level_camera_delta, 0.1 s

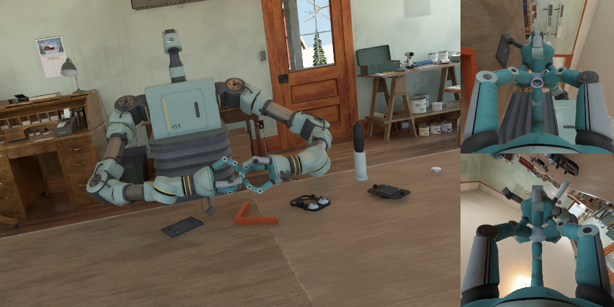R -17 348 1089, 99 0 13, -13 0 99, 22, tips 0 -18 132, 17 10 132, -17 9 132. L -19 349 1090, -99 0 -13, 6 -87 -50, 23, tips 0 19 133, 17 -10 132, -17 -10 132. Base. Camera 1247, -4 24 97, 99 15 0

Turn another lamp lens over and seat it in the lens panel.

R500500500500500500485t500502499i496498497m503498498 L500500500500500500492t500495500i496502500m504502500 B500500500
